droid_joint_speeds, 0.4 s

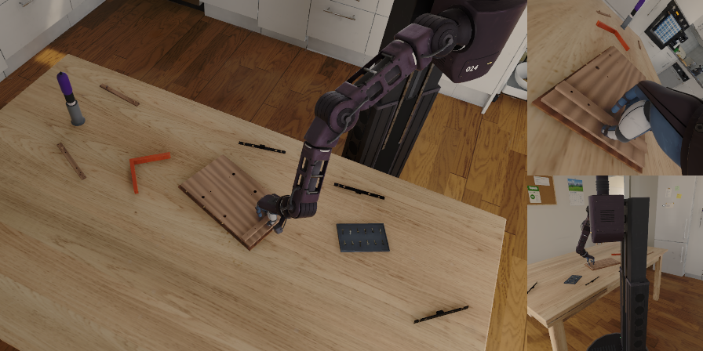R joints 20 71 -87 51 84 -59 150, 111 -615 29, -6 -5 -100, -94 -34 7, 15, tips 13 21 105, 12 59 106, 5 37 62, -8 34 55, -17 33 50. Torso joints 785. Base. Camera 770 -1001 1208, -54 30 -79, 42 90 6

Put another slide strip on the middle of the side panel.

[0.05, 0.27, 0.02, 0.42, -0.09, -0.08, 0.16, 0.81, 0.000, 0.004, 0.000, 0.000, 0.000, 0.000, 0.000, 0.000, 0.000, 0.000, 0.000, 0.000, 0.000, 0.000, 0.000, 0.000, 0.000, 0.000, 0.000]
